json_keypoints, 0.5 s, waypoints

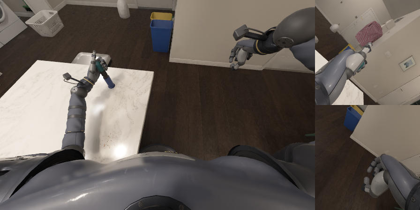R 471 -329 275, 0 -1 -100, 98 -21 1, 6, tips 18 32 106, 18 62 108, 6 44 74, -10 41 66, -21 39 60. L 603 261 187, 35 -93 12, -93 -36 -9, 0, tips 66 -95 80, 22 -53 84, 5 -49 82, -12 -48 81, -30 -54 80. Base. Camera 114 -2 598, 47 -1 -89, -2 -100 0
{"right": {"points": [470.8, -327.9, 394.7, 458.3, -326.1, 274.7, 484.1, -331.5, 274.8], "thumb": [17.7, 31.6, 106.1], "index": [17.7, 62.4, 108.2], "middle": [6.5, 43.6, 73.8], "ring": [-9.7, 40.5, 65.8], "little": [-20.9, 38.8, 59.7]}, "left": {"points": [561.0, 372.4, 172.7, 594.1, 257.4, 186.3, 612.6, 264.7, 188.1], "thumb": [66.0, -95.1, 79.6], "index": [22.2, -53.0, 83.7], "middle": [5.0, -49.2, 82.2], "ring": [-11.9, -47.7, 80.6], "little": [-29.7, -54.0, 80.4]}, "base": [0.0, 0.0, 0.000]}

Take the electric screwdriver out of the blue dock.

{"right": {"points": [471.8, -328.0, 394.2, 459.2, -326.1, 274.1, 485.2, -331.6, 274.2], "index": [17.5, 62.2, 108.2], "middle": [6.5, 43.7, 73.7], "ring": [-9.8, 39.8, 65.6], "little": [-20.8, 38.8, 59.7]}, "left": {"points": [562.5, 371.4, 173.1, 595.2, 256.3, 186.2, 613.7, 263.5, 188.1], "thumb": [48.4, -72.9, 99.2], "index": [21.1, -42.6, 67.8], "middle": [5.0, -40.7, 71.5], "ring": [-10.8, -40.2, 69.7], "little": [-26.7, -44.3, 73.7]}, "base": [-0.2, 0.0, 0.000]}
